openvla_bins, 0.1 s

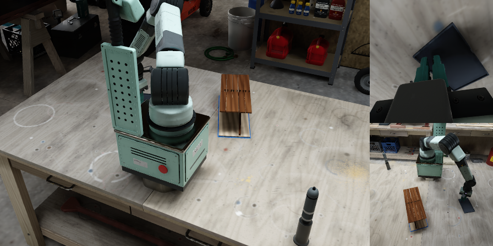R -209 -97 1803, 5 81 59, -74 -36 57, 10. Camera 1003, -1 -81 -58

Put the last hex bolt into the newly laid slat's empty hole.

129 127 129 127 129 126 27
